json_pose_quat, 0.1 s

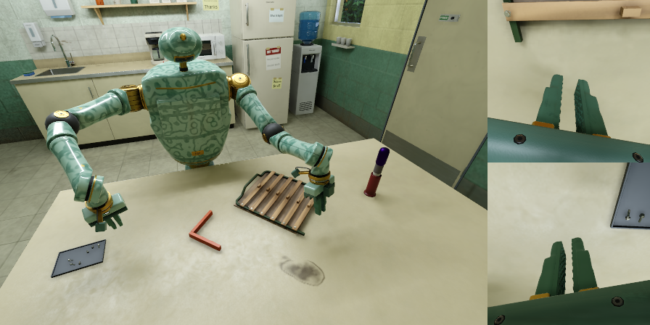R 542 -314 85, -26 -1 -97, 35 -93 -8, 9. L 680 383 88, 17 9 -98, -44 90 1, 15. Base. Camera 1193 -9 692, -81 19 -55, 25 97 -3
{"right": {"position": [0.542, -0.314, 0.085], "rotation": [0.019, -0.975, -0.181, 0.129], "gripper": 0.009}, "left": {"position": [0.680, 0.383, 0.088], "rotation": [0.092, -0.227, 0.969, 0.026], "gripper": 0.015}, "base": [0.000, 0.000, 0.000]}

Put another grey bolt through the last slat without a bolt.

{"right": {"gripper": 0.010}, "left": {"position": [0.679, 0.353, 0.087], "rotation": [0.092, -0.229, 0.969, 0.027]}}
